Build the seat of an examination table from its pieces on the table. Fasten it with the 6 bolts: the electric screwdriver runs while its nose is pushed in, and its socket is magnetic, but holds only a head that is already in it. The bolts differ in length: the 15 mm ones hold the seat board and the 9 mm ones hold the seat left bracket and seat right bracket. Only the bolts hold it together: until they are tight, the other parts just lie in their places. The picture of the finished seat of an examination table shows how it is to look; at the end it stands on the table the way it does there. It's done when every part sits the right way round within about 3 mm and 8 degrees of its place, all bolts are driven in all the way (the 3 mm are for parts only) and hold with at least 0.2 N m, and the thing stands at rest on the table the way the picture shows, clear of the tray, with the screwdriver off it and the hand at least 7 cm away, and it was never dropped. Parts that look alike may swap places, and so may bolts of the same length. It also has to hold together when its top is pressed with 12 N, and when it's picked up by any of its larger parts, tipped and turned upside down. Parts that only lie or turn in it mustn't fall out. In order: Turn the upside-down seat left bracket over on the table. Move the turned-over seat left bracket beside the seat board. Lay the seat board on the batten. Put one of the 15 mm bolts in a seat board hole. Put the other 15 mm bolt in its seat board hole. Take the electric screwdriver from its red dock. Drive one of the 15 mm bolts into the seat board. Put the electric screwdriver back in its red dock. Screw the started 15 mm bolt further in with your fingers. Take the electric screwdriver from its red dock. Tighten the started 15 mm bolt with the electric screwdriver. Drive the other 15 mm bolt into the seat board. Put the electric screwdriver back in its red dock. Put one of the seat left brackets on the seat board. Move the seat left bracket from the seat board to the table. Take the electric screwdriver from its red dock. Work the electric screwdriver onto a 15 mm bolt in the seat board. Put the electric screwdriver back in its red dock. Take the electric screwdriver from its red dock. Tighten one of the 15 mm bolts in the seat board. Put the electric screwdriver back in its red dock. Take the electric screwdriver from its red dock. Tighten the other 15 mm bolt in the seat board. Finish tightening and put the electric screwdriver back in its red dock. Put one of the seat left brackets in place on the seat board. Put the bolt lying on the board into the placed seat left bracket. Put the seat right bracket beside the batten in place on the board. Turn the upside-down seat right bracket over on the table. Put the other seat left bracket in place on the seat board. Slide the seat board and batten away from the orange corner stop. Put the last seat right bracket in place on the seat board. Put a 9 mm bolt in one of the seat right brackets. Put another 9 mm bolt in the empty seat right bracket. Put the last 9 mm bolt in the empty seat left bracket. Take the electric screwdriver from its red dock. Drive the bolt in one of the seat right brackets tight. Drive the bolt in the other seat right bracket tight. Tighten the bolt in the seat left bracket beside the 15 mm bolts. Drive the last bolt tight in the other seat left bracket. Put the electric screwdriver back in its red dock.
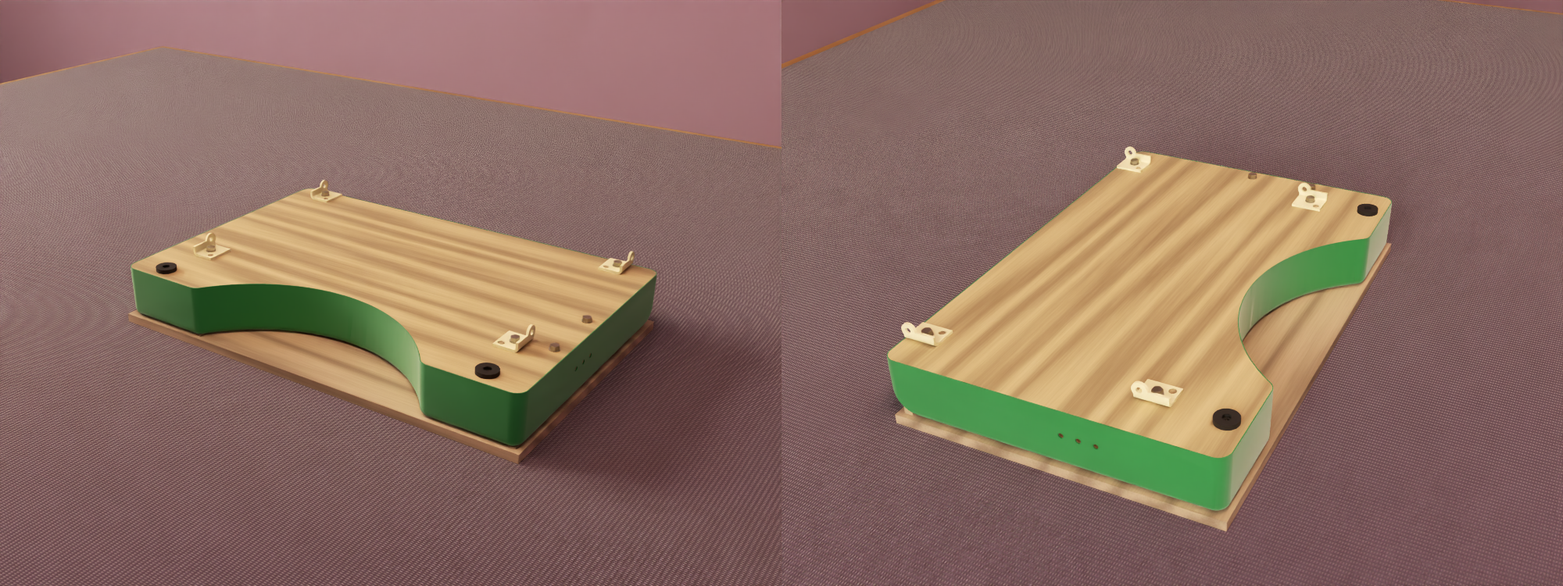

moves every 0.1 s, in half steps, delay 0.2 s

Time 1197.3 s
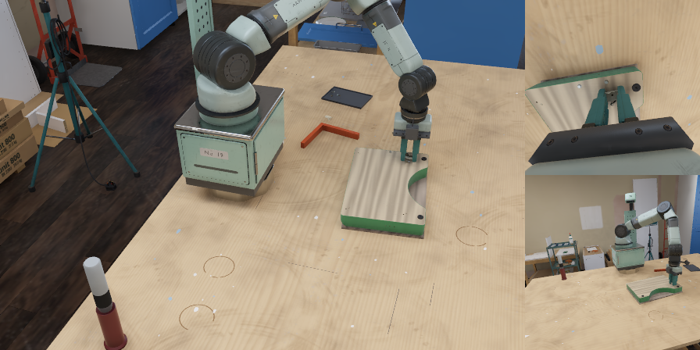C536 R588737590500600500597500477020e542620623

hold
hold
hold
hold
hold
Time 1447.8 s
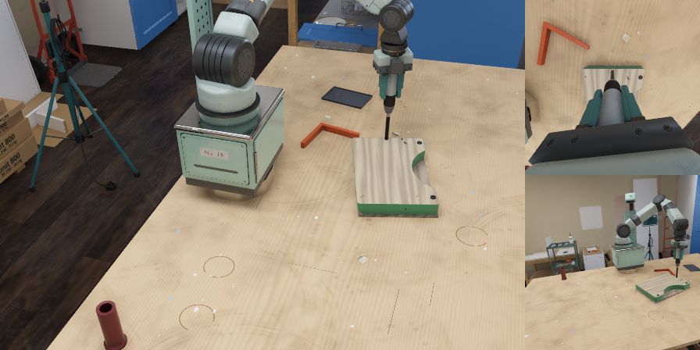C536 R577702616501600499599500511031e510605645

hold
hold
hold
hold
R500502500
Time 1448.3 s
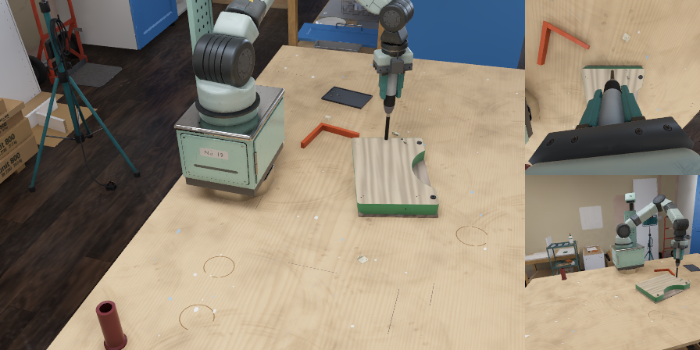C536 R577702616501600498599500512031e510605645

R500500500
hold
hold
hold
hold
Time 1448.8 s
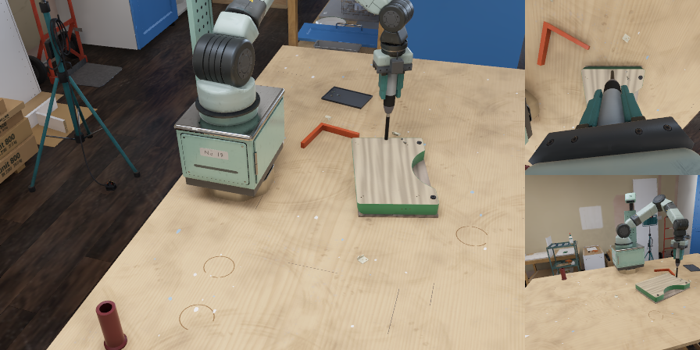C536 R577702616500600499599500512031e511605645

hold
hold
hold
hold
hold
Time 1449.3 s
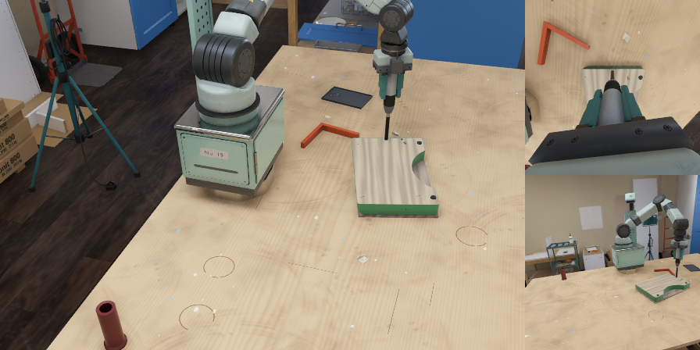C536 R577702616501600499599499511031e510605645

hold
hold
hold
hold
hold
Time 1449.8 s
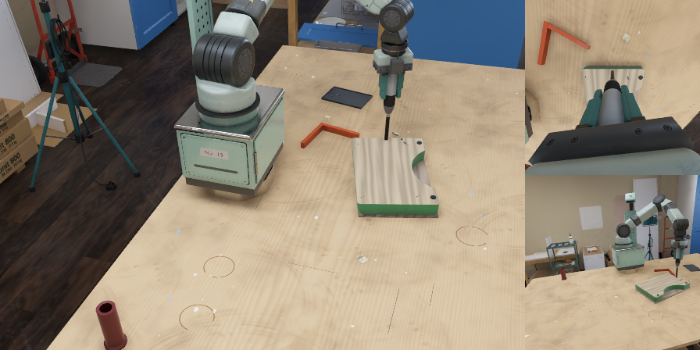C536 R577702616500600499599500511031e511605645

hold
hold
hold
R500502500
R501504497
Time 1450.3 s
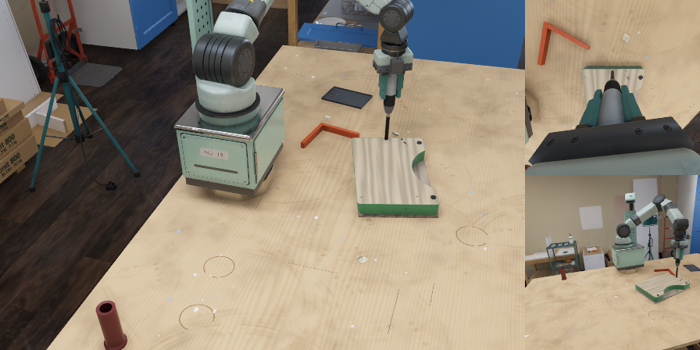C536 R577702616500600499599500512031e510605645

hold
hold
hold
hold
hold
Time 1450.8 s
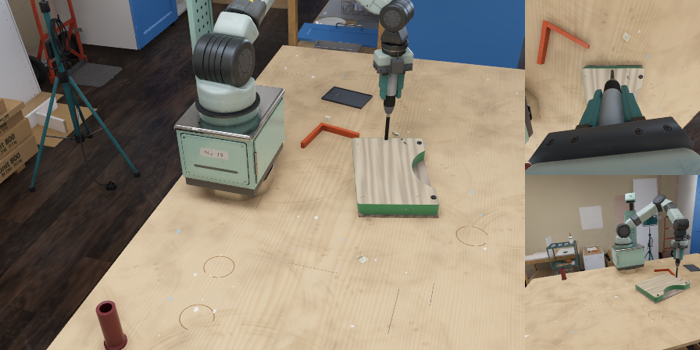C536 R577702616500600498599500512031e511605645

hold
R500504500
hold
hold
hold
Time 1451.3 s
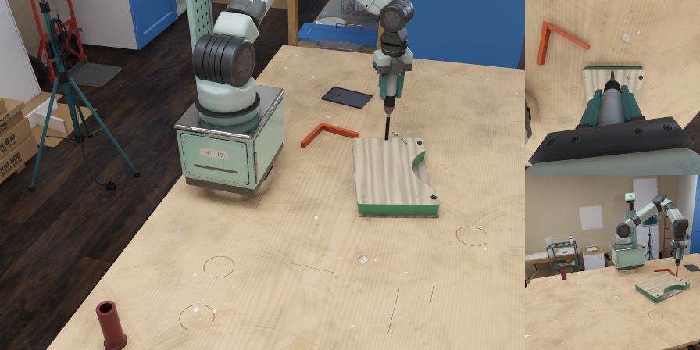C536 R577702616500600499599500511032e511605645

hold
R500506500
hold
R500502500
R498504501
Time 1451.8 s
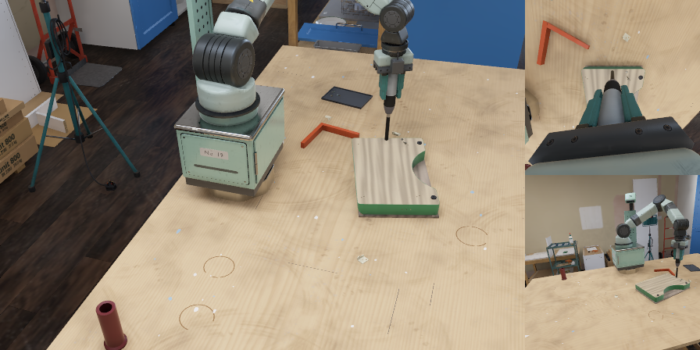C536 R577702616500600498599500511031e511605645

R500502500
hold
hold
hold
hold
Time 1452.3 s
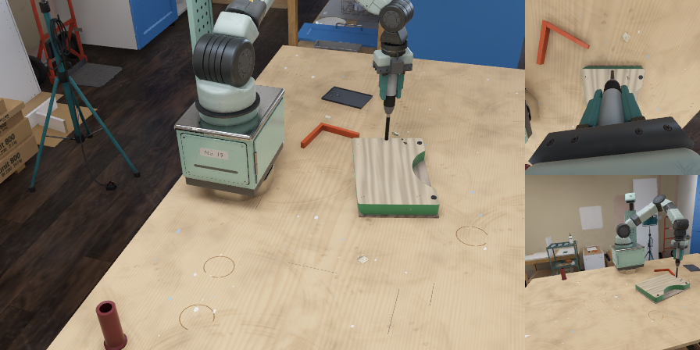C536 R577702616500600499599500511031e511605645

R500506500
R500504500
R500502500
hold
hold
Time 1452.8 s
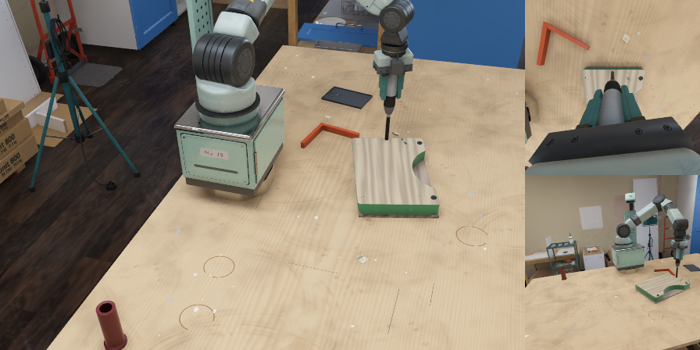C536 R577702616500600499599500512031e511605645

hold
hold
hold
hold
hold
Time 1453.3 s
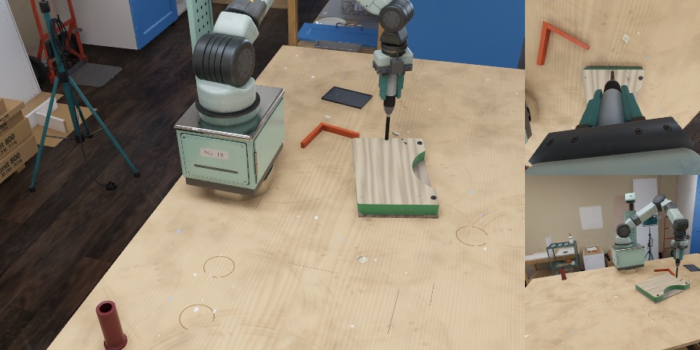C536 R577702616500600499599500512031e511605645

hold
hold
hold
hold
R498506501
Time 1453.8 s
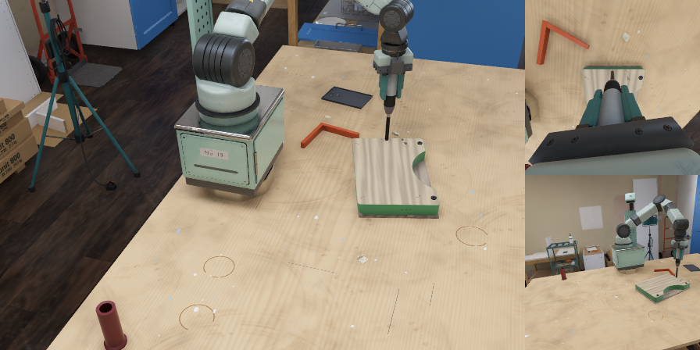C536 R577702616500600498599500511031e511605645

R500502500
hold
hold
hold
hold
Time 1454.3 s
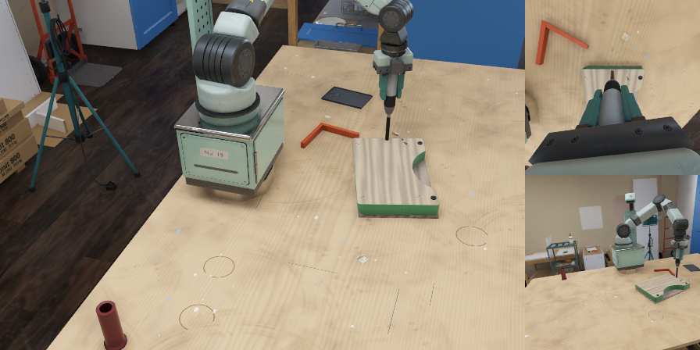C536 R577702616501600499599499512031e511605645

hold
hold
hold
R498506501
R498502501
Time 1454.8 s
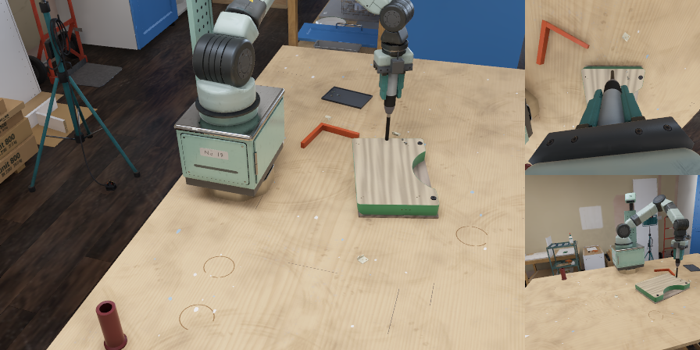C536 R577702616500600498599500512031e511605645

hold
hold
hold
hold
R500506500
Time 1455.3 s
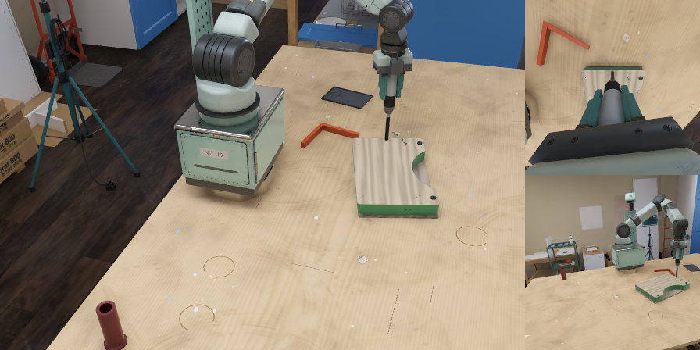C536 R577702616500600499599500511032e511605645

hold
R500502500
hold
hold
hold
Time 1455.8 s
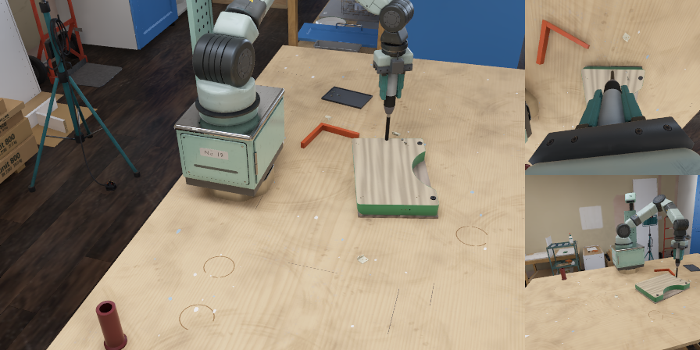C536 R577702616501600498599500512032e511605645

hold
hold
hold
hold
hold
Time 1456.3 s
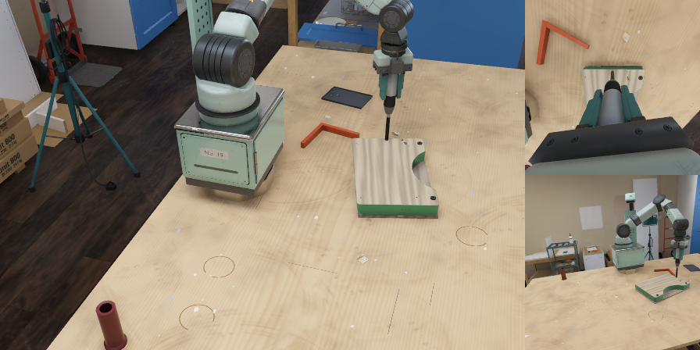C536 R577702616501600498599500511032e511605645

hold
hold
hold
hold
hold
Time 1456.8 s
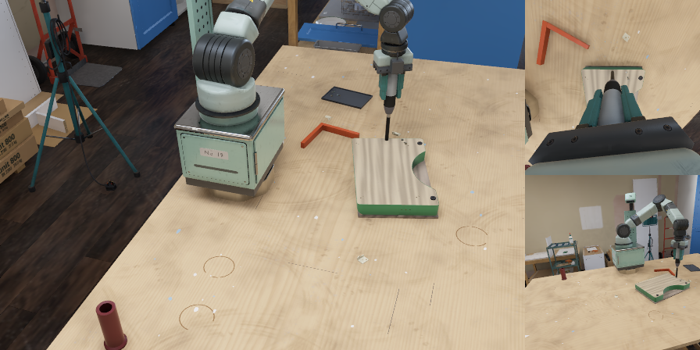C536 R577702616501600498599500511032e511605645

hold
hold
hold
hold
hold
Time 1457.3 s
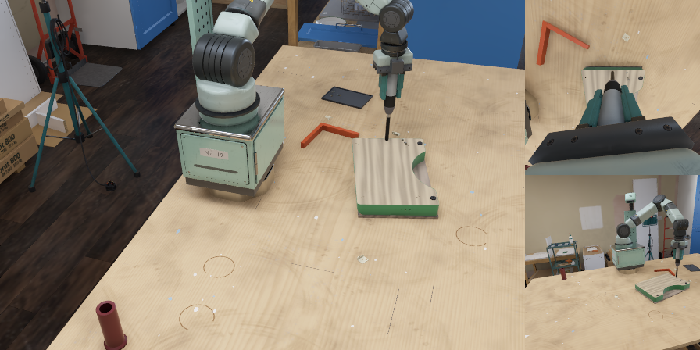C536 R577702616501600499599500512032e511605645

hold
hold
R500504500
R500502500
R500502500
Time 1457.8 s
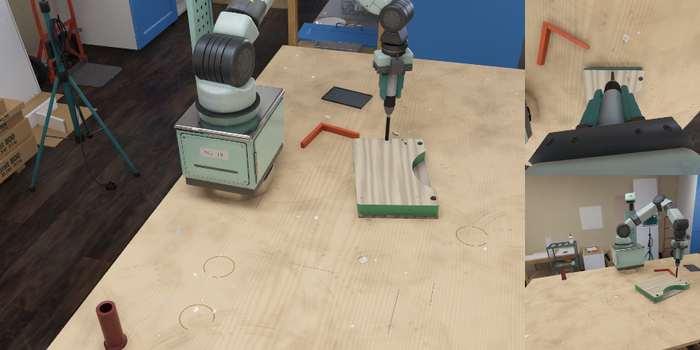C536 R577702616501600499599499511031e511605645

hold
hold
hold
hold
hold
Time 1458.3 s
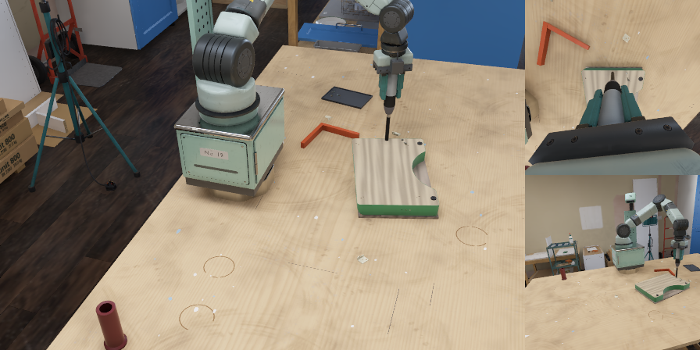C536 R577702616501600498599500512031e511605645

hold
hold
hold
hold
hold
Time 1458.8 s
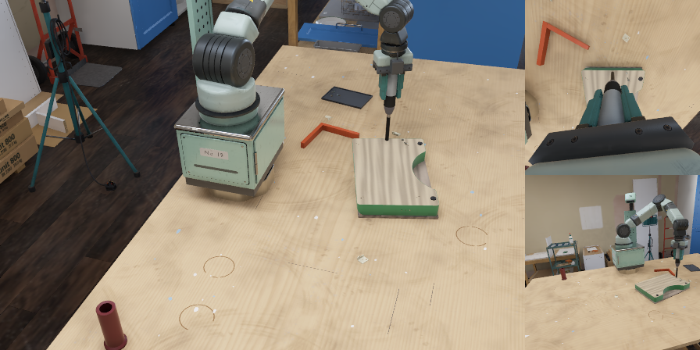C536 R577702616501600499599499512031e511604645

hold
hold
R499500498
R499498498
R499494498
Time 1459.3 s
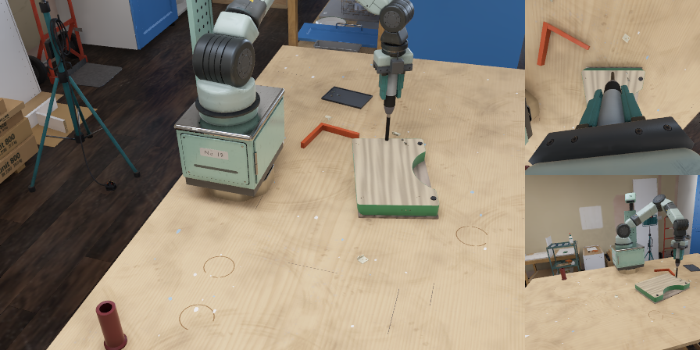C536 R577702616501600499599499512031e511605645

R500492500
R500488500
R500484500
R501482502
R502482499
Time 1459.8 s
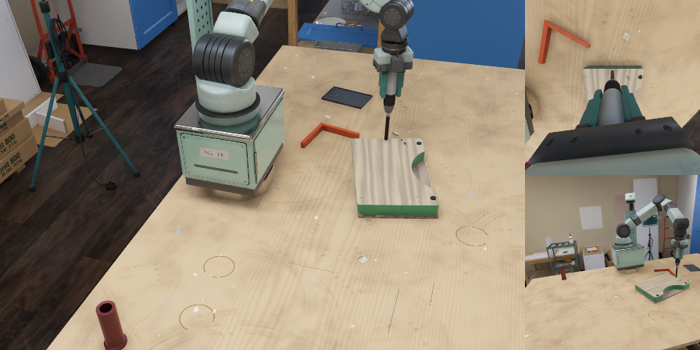C536 R577700616500600498599500512032e510604645

R502488499
hold
hold
hold
hold
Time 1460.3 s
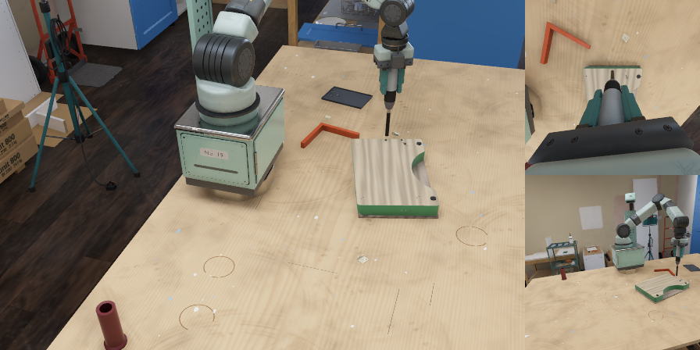C536 R577698616500600499599500512032e509602644

hold
hold
hold
hold
hold
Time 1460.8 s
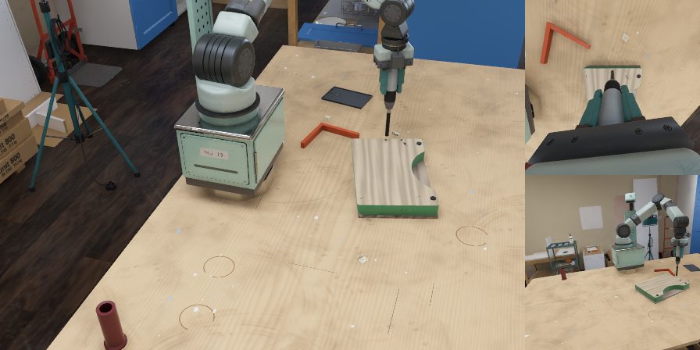C536 R577698616500600499599500511032e509602644

hold
hold
hold
hold
hold
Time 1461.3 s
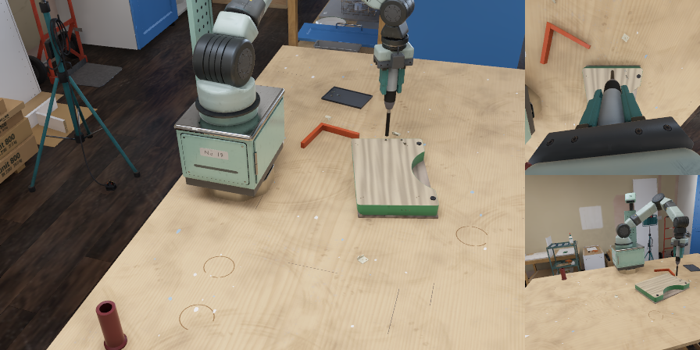C536 R577698616500600499599500511032e509602644

hold
hold
hold
hold
hold
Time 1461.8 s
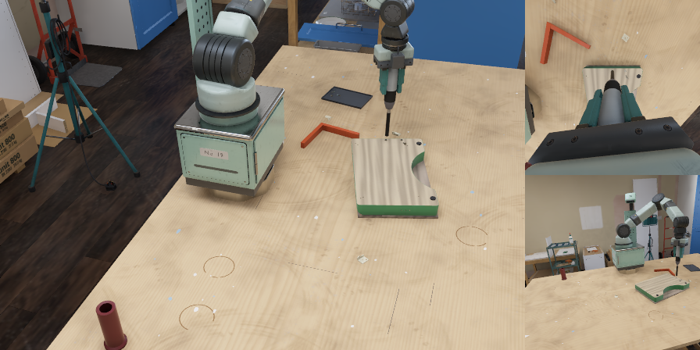C536 R577698616500600499599500511032e509602644

hold
hold
hold
hold
hold
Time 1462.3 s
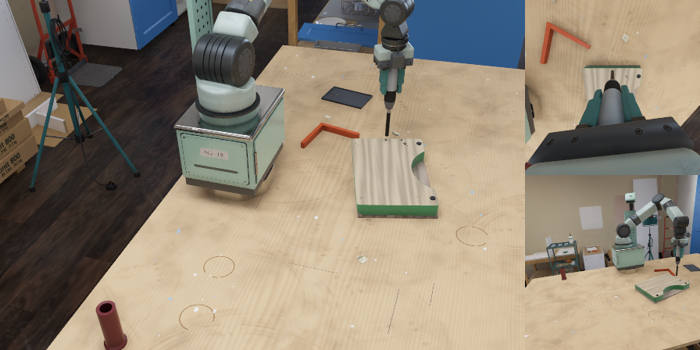C536 R577698616500600499599500511032e509602644

hold
hold
hold
hold
hold
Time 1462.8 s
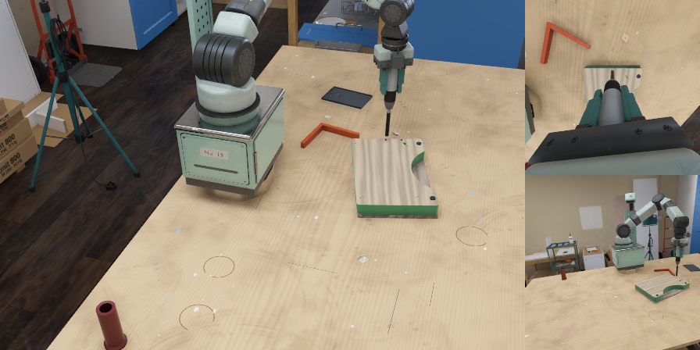C536 R577698616500600499599500511032e509602644

hold
hold
hold
hold
hold
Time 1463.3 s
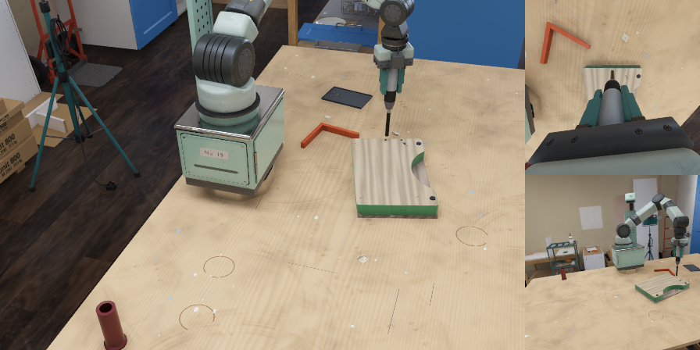C536 R577698616500600499599500511032e509602644

hold
hold
hold
hold
hold
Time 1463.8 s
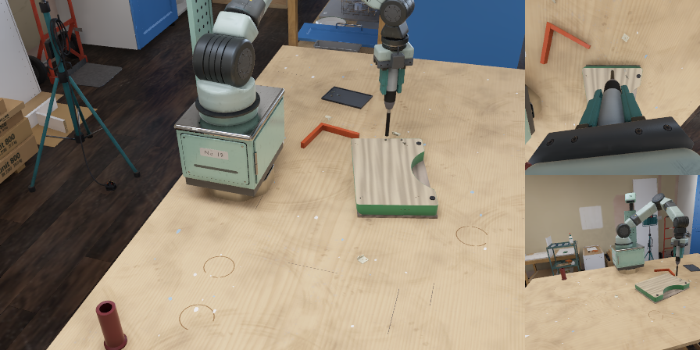C536 R577698616500600499599500511032e509602644

hold
hold
hold
hold
hold
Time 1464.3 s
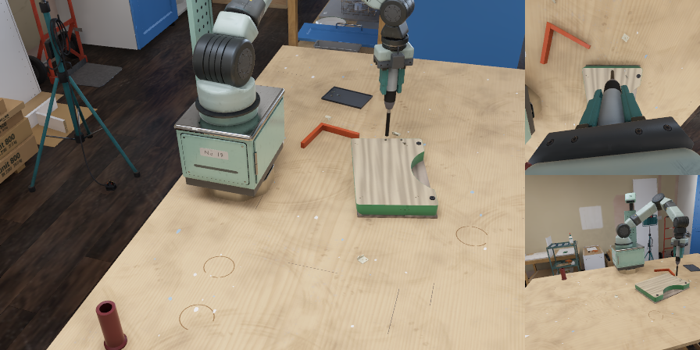C536 R577698616500600499599500511032e509602644

hold
hold
hold
hold
R503498497500512500500
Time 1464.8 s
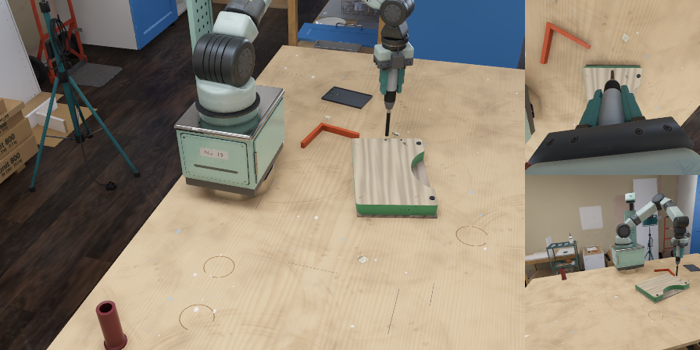C536 R577698616500600499599500511032e509602644

R508498493500530500500e505516509
R511498490500544500500
R511500490500550500500
R512498487501556497500
R513498489501556497500
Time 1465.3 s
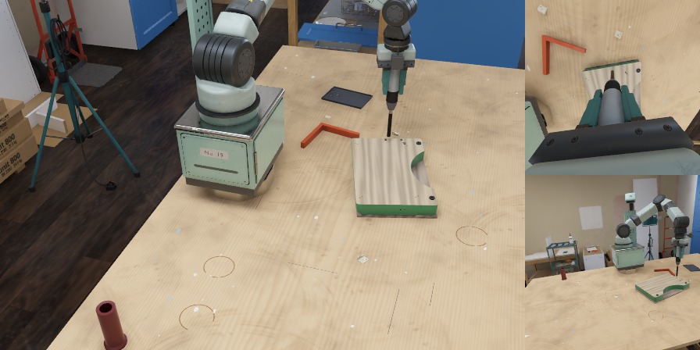C536 R579698614500600499599500484032e511606646

R515496488502556499500e513522506
R514498486500556500500
R512500487500550500500
R511498490500544500500
R508498493500530500500
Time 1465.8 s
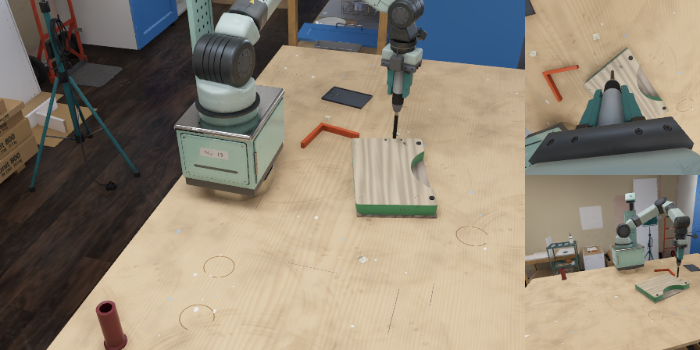C536 R582698611501600499579499439032e514611647

R503498497500514500500
hold
R500498500
hold
hold
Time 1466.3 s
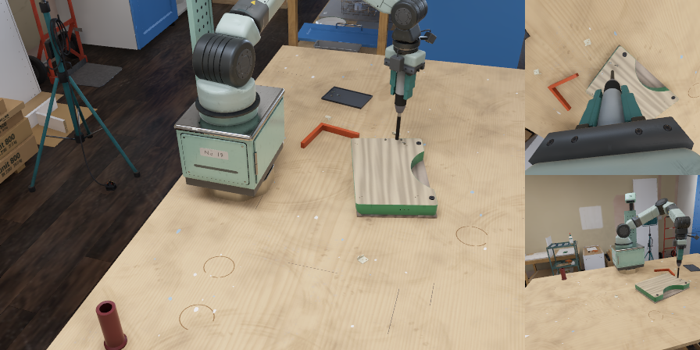C536 R583698610500600500570499429032e515612647

hold
hold
hold
hold
hold
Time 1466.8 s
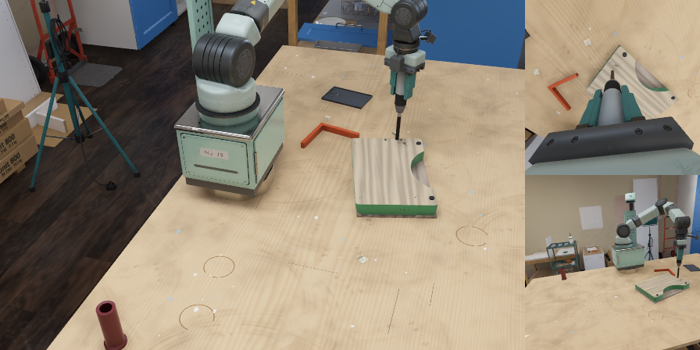C536 R583698610500600500570499429032e515612647

hold
hold
hold
hold
hold
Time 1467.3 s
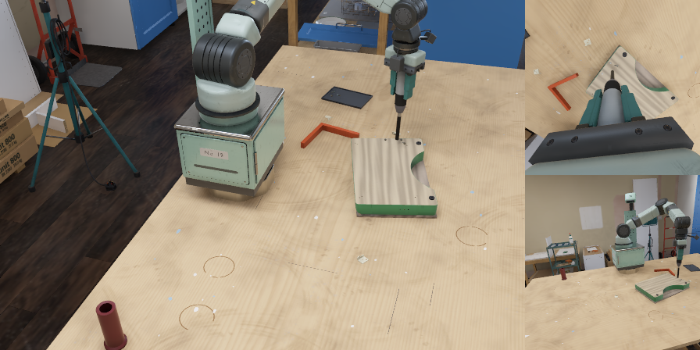C536 R583698610500600500570499429032e515612647

hold
hold
hold
hold
hold
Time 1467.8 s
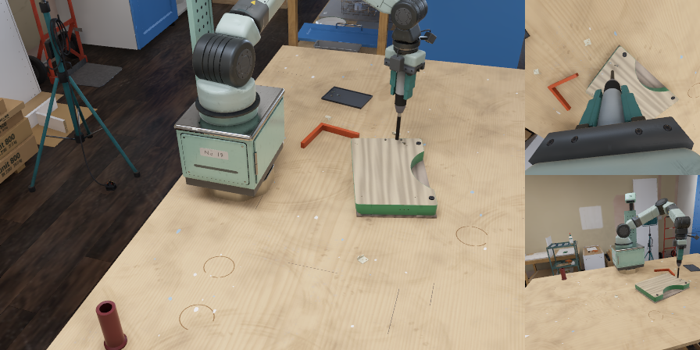C536 R583698610500600500570499429032e515612647

hold
hold
hold
hold
hold
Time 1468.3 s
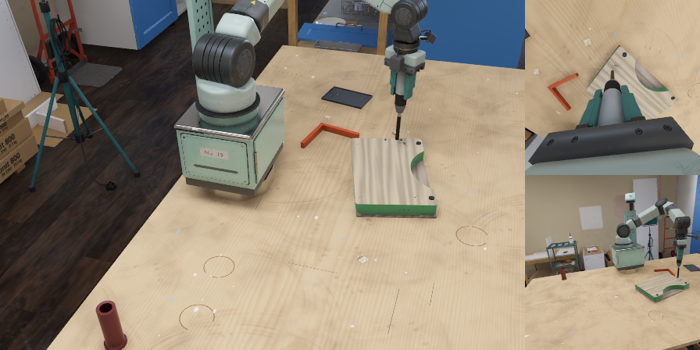C536 R583698610500600500570499429032e515612647

hold
hold
R501498502
R499496504
hold
